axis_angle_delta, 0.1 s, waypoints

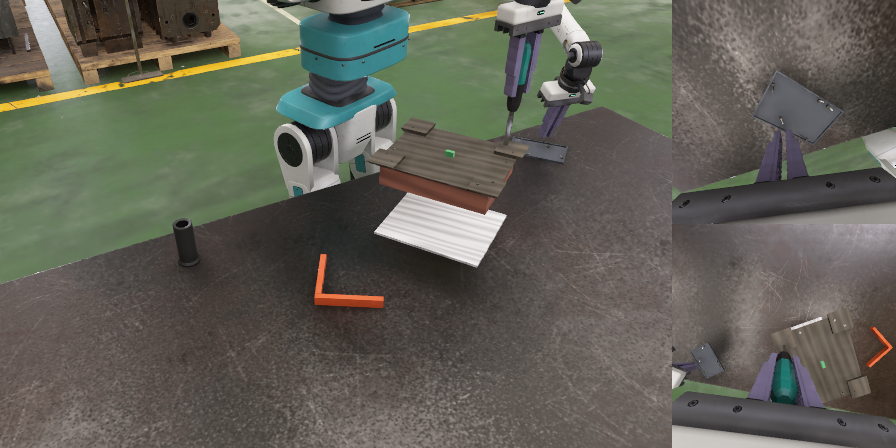R 540 -72 322, 2 -1 -100, -24 -97 1, 27. L 456 329 43, -26 16 -95, -52 -85 0, 8. Base. Camera 1045 -1125 802, -56 58 -59, 72 69 0

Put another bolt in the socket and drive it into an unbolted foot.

right position: 0.0 0.0 -0.3; rotation: -0.45 -0.44 0.78 0.3; gripper: 0.0
left position: 0.0 0.0 0.0; rotation: -0.13 0.01 0.99 0.7; gripper: 0.9
base: 0.0 0.0 0.0
